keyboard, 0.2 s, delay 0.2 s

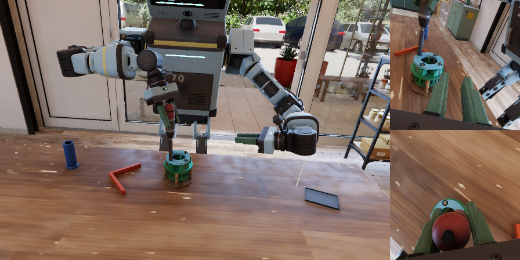R -59 351 776, 37 86 -34, -67 0 -74, 32. L 179 406 785, -89 20 40, 40 -3 91, 18. Base. Camera 609, 2 44 90, 100 -5 0

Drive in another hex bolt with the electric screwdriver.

R> x31
